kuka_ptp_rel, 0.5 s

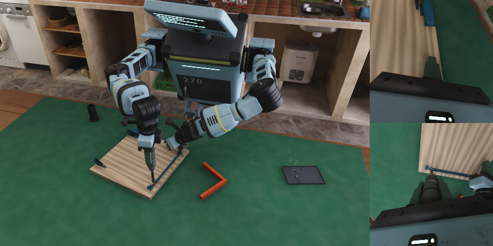R joints 124 10 -84 59 -92 98 -51, 628 -75 168, 0 -3 -100, -99 -17 0, 35. L joints 129 11 -124 96 -34 33 -77, 402 -83 29, -34 -58 -74, -86 50 0, 0. Torso joints 349. Base. Camera 1317 261 889, -76 -23 -60, -27 96 -1

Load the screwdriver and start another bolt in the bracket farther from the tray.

R: PTP_REL {A1 1.11, A2 -0.20, A3 0.48, A4 -0.51, A5 0.52, A6 1.11, A7 -0.23}
R: GRIP(25.2)
L: GRIP(0.5)
